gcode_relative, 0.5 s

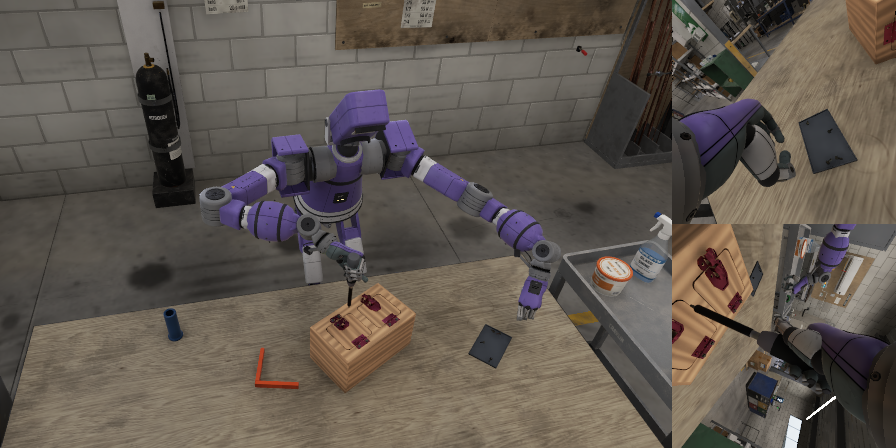R 572 -115 333, 92 -6 -38, 4 100 -7, 0, tips 65 96 78, 21 30 72, 6 27 61, -11 24 57. L 635 428 132, 0 1 -100, -76 65 1, 7, tips 17 -31 107, 18 -62 108, 6 -43 74, -10 -40 66. Base. Camera 1486 -469 1386, -73 23 -64, 27 96 3

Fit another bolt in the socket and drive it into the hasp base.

T1 G91 G1 X13.1 Y-19.9 Z-9.6 A-0.2 B-3.4 C4.9 S0.0
T2 G91 G1 X0.0 Y0.0 Z0.0 A0.0 B0.0 C0.0 S7.5
